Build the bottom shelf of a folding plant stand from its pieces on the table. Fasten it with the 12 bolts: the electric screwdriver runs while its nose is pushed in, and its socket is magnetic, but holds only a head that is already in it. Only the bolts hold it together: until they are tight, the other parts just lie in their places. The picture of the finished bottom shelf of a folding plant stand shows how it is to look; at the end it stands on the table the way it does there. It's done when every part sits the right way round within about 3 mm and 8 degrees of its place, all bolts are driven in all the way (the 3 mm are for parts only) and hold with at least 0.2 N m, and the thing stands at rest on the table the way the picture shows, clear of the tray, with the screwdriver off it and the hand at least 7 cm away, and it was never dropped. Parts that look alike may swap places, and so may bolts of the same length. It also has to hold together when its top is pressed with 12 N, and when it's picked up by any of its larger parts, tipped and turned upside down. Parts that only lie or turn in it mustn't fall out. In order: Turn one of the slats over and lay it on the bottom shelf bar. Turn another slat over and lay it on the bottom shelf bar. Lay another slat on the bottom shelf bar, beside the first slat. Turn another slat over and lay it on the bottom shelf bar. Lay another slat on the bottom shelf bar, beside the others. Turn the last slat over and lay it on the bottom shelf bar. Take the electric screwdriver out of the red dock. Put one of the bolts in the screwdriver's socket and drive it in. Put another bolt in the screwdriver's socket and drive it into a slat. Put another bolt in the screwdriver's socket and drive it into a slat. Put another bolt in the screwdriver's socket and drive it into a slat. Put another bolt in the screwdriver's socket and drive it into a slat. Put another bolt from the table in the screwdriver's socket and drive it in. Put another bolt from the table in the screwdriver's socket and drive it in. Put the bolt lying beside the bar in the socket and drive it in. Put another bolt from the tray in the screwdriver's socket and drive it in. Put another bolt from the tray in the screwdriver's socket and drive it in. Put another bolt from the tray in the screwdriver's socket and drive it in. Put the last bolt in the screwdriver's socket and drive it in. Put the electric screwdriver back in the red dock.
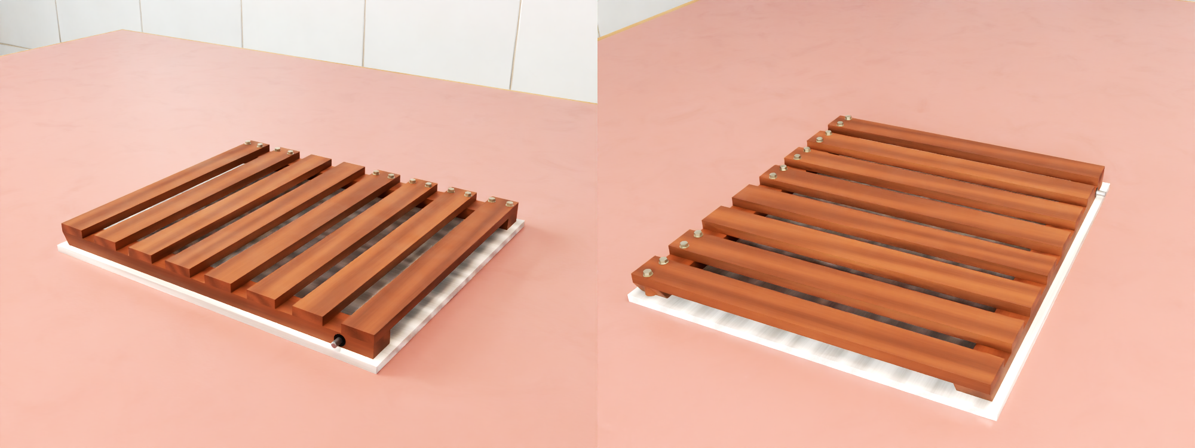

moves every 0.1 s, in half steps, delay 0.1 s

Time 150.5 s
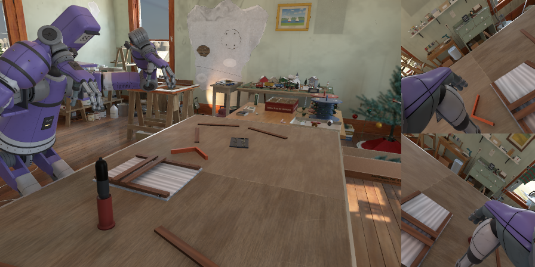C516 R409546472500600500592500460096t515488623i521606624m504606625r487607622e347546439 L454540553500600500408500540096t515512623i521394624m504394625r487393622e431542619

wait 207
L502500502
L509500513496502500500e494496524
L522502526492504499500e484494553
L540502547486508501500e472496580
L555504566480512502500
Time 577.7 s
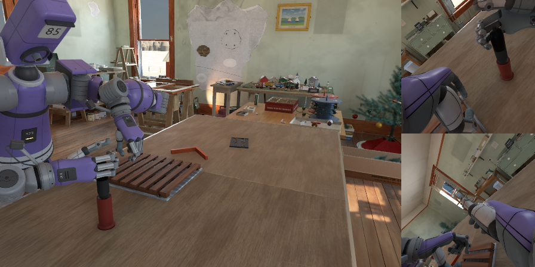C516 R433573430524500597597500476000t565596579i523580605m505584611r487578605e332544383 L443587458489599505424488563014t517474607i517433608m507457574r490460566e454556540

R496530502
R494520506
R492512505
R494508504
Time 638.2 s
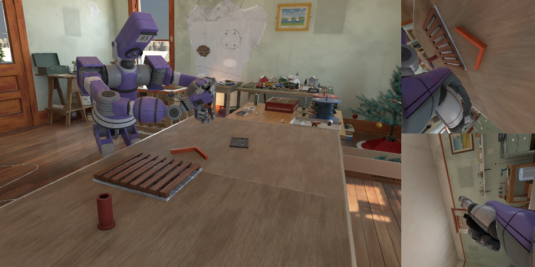C516 R512535567542433561584504446000t569594579i521535577m505531566r489531566e399561555 L516582576582529451557455569000t518459606i519447608m506455563r490457555e510555685

hold
L502502498
L502500498500502500500
L502500500
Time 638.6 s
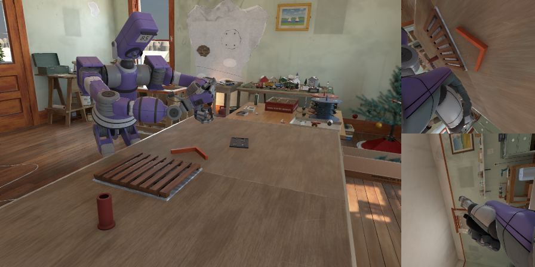C516 R512535567542433561584504446000t569594579i521535577m505531566r489531566e399561555 L515582575582529450558456569000t518459606i519448608m506455563r490457555e510556685

hold
hold
hold
Lt502485491
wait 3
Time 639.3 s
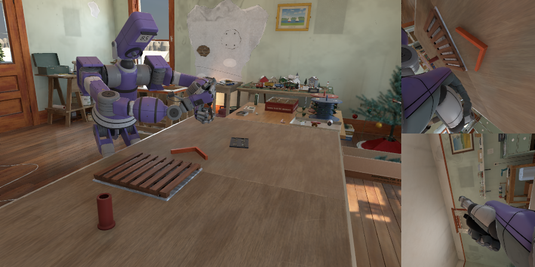C516 R512535567542433561584504446000t569594579i521535577m505531566r489531566e399561555 L516582575581529449558456568000t518459606i519447608m506455563r490457555e510555685

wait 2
L500498500500498500500
L500496500500492496500
L500496500498492496500
L498496502
L498498504500500500500
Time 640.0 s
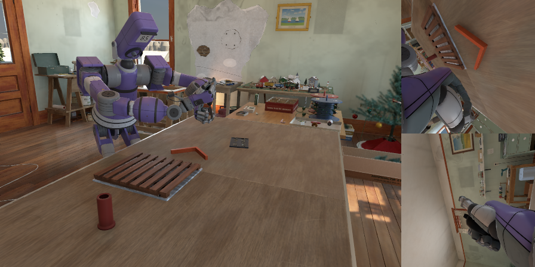C516 R512535567542433561584504446000t569594579i521535577m505531566r489531566e399561555 L516582575583528452555455570000t518459607i519447608m506455563r490457555e510556684

Rr500501498 L496498502
L496500498500502502500
L496502496
L498502494500502500500
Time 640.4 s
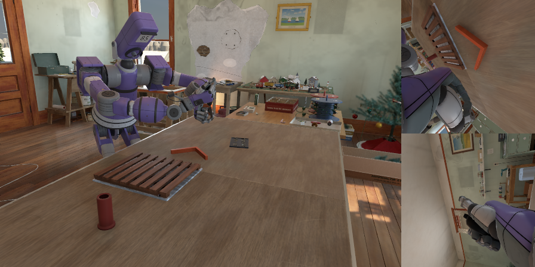C516 R512535567542433561584504446000t569594579i521535577m505531566r489531566e399561555 L515582576583528452555455570000t518459607i519447608m506455563r490457555e510556684

R500500502 L502502494502502500500
L504500496
L506500498500502502500
L504498500
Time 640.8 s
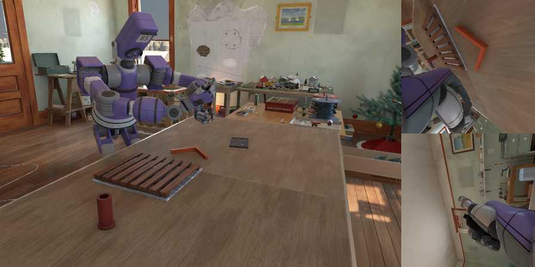C516 R512535567542433561584503446000t569594579i521535577m505531566r489531566e399561555 L515582574582529451557455569000t519459607i519448608m506455563r490457555e510556684

L504498502
L502498502500502500500
L500498502
L498498502
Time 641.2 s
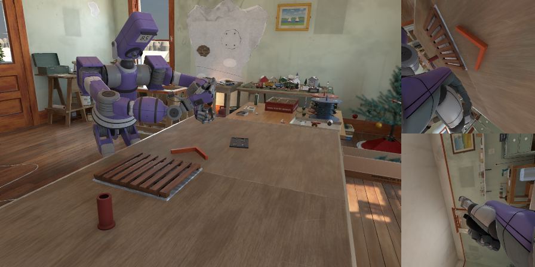C516 R512535567542433562584503446000t569594579i521535577m505531566r489531566e399561555 L516582575582529450558456569000t519459607i519448608m506455563r490457555e510556685

L498498500502502502500
Lt501485490
L500500498500500500500
hold
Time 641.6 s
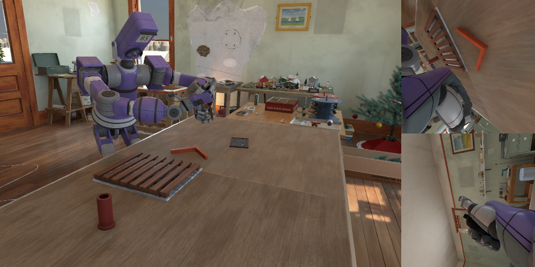C516 R512535567542433561584503446000t569594579i521535577m505531566r489531566e399561555 L516582575581530449559456568000t519460607i519448608m506455563r490457555e510555685

hold
Lt500485490
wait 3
L500500500
L500500502
L500502502500498500500
hold
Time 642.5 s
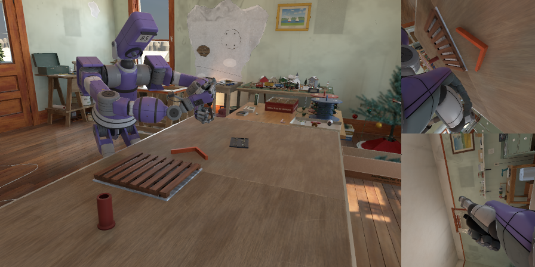C516 R512535567542433561584503446000t569594579i521535577m505531566r489531566e399561555 L516582575581530449559456568000t519460607i519448608m506455563r490457555e510555685

L500502500500498498500
Le502494498
hold
hold
